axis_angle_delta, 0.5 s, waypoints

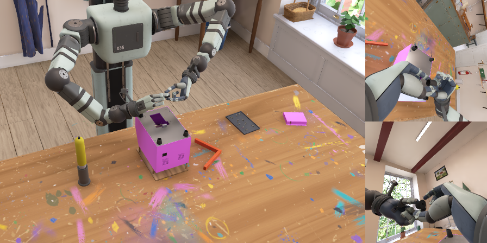R 521 -5 293, 0 100 0, 71 0 71, 23, tips 13 15 105, 13 63 105, 5 37 62, -8 34 55. L 520 10 292, 0 -100 0, -71 0 71, 6, tips 13 -25 104, 13 -51 106, 6 -37 56, -9 -35 49. Base. Camera 1664 -603 1218, -67 40 -63, 47 88 7

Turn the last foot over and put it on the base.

right position: 0.1 -3.2 0.0; rotation: -0.84 0.55 -0.04 1.1; gripper: 2.3; thumb: 0.0 0.0 0.0; index: 0.0 -0.1 0.0; middle: 0.0 0.0 0.0; ring: 0.0 0.0 0.0
left position: -0.5 1.8 -0.4; rotation: 0.66 -0.10 -0.75 14.1; gripper: 0.0; thumb: 0.1 -0.7 -0.2; index: 0.1 0.7 -0.2; middle: 0.0 0.0 0.1; ring: 0.0 0.0 0.0
base: 0.0 0.0 0.0
